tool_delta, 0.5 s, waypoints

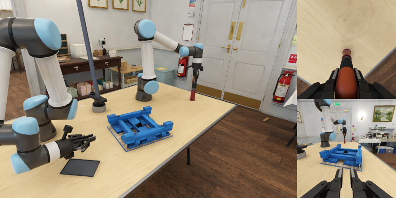R -257 509 727, 67 10 73, 74 0 -68, 16. L 417 435 1526, 3 100 -1, 5 0 100, 36. Camera 624, 1 38 92, 100 -4 0

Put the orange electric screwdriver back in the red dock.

R500500500500500500500 L500500503500500500465
